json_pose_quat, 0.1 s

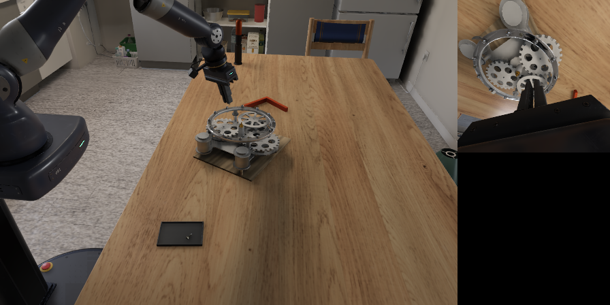R 531 411 933, 24 10 -96, -75 66 -12, 6. Base. Camera 643 -616 1439, -8 81 -57, 99 11 1
{"arm": {"position": [0.531, 0.411, 0.933], "rotation": [0.132, -0.415, 0.900, -0.007], "gripper": 0.006}, "base": [0.000, 0.000, 0.000]}

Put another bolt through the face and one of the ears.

{"arm": {"position": [0.540, 0.453, 0.928], "rotation": [0.172, -0.388, 0.904, 0.045], "gripper": 0.000}}
